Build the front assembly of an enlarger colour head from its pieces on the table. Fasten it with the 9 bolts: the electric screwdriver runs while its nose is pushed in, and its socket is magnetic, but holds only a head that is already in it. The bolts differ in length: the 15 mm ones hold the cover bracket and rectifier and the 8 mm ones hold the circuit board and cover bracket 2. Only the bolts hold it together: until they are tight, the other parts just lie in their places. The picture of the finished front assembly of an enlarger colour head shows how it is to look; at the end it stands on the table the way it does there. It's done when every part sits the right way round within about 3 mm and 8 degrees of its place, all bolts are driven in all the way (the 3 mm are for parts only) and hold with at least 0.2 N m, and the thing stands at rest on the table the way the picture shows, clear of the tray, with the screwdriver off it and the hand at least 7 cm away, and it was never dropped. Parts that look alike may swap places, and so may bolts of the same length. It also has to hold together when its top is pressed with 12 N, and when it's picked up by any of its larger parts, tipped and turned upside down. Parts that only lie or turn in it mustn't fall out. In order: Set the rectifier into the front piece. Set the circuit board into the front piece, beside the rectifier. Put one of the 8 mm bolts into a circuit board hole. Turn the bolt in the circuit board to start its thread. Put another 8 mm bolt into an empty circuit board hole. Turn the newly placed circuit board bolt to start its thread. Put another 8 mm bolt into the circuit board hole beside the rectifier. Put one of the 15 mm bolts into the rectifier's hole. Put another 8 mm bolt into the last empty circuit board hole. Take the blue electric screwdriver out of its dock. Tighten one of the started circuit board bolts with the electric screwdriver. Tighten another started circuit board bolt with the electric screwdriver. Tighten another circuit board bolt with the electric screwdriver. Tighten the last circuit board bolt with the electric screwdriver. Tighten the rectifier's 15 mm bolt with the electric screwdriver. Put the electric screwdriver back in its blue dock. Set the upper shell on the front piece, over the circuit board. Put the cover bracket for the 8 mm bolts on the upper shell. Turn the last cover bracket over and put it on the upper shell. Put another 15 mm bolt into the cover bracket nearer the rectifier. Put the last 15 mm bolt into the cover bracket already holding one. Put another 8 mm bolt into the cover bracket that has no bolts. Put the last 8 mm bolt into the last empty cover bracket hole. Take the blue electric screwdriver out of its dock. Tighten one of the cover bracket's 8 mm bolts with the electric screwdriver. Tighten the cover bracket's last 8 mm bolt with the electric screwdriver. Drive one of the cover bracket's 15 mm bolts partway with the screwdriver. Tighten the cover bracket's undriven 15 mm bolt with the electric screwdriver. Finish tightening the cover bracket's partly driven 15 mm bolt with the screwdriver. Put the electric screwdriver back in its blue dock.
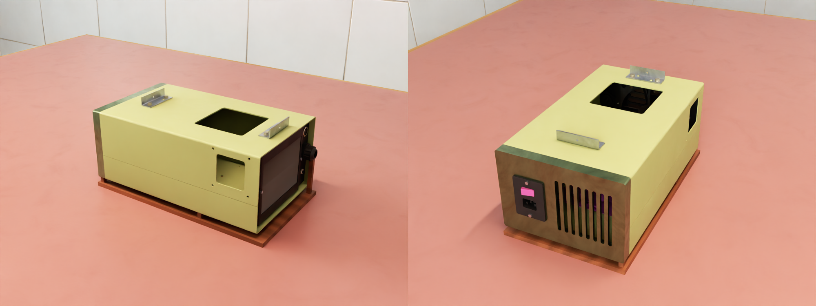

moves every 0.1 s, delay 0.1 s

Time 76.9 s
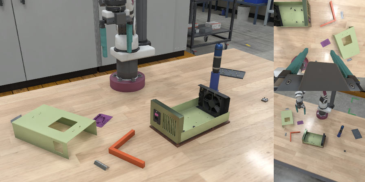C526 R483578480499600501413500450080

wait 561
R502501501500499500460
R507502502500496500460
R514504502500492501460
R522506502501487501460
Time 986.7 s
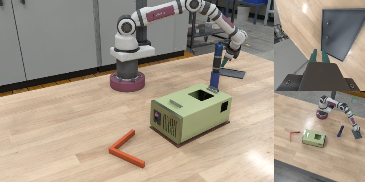C526 R616637614498574568451558435017

R502500505509516507500
R503499506510516507500
R504499505510515507500
R504499505509515507500
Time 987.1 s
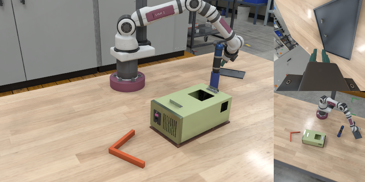C526 R617637616507564576433560456017

R504500505509516507500
R504499505509516507500
R504499505508516507500
R504500504508516507500
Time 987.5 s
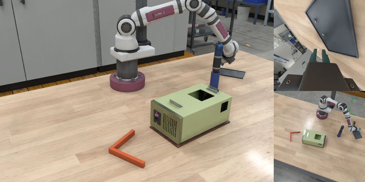C526 R618637618519556581420556480017

R504500503508516507500
R505500502508516507500
R505501501508516507500
R505501500508516507500
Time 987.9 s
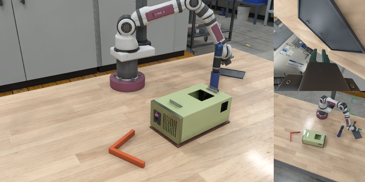C526 R620637619532550581412548505017

R505501499508516507500
R505501497508516507500
R505502496508516507500
R504502494508516508500
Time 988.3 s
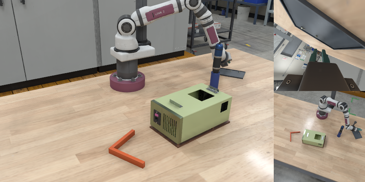C526 R622637618545545577412537530017

R504502492509516508500
R504502490509516507500
R504502488508516507500
R503502486508515507500
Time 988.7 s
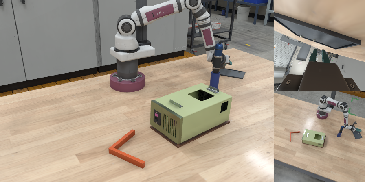C526 R623638615558541571418522553017

R502502485508515507500
R502503484508516507500
R502502484508516507500
R502502487507513505500
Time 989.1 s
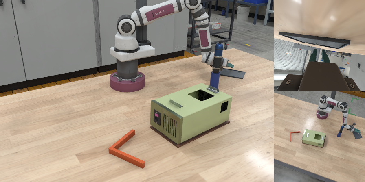C526 R624639609568540562431507572017

R501502490505510504500
R500501495503506502500
R500500498
hold
